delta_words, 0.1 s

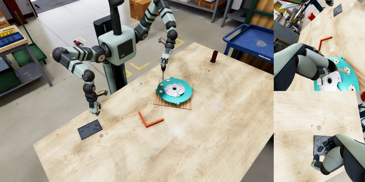R -303 864 671, 14 88 45, -22 47 -85, 3, tips 14 28 90, 15 51 92, 5 36 62, -9 34 56. L 139 747 968, -6 100 -1, 39 4 92, 27, tips 12 -19 104, 19 -58 105, 5 -58 105, -8 -36 47. Base. Camera 983, -5 72 69, 100 7 0

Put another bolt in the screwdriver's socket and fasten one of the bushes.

R left 21 down 2 near 8 tipnear 4 cw 6 tipleft 5 open 1t500500500i499500500m500500500r500500500 L left 1 up 1 away 1 close 15t503470489i498517495m501513494r500500500 B500500500
